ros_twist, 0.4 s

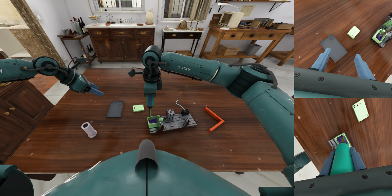R 444 -17 213, 0 0 -100, 99 -10 0, 36. L 496 251 226, 34 -46 -82, -77 -64 4, 60. Base. Head 0 45. Camera 111 0 559, 71 0 -71, 0 -100 0

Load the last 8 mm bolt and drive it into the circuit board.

right_twist: {linear: {x: 0.000, y: 0.000, z: -0.017}, angular: {x: 0.00, y: 0.00, z: 0.00}}
right_gripper: {position: 0.000}
left_twist: {linear: {x: -0.033, y: 0.124, z: 0.065}, angular: {x: 0.30, y: 0.15, z: 0.17}}
left_gripper: {position: 0.060}
cmd_vel: {linear: {x: 0.000, y: 0.000}, angular: {z: 0.000}}
head: {pan: 0.00, tilt: 0.00}
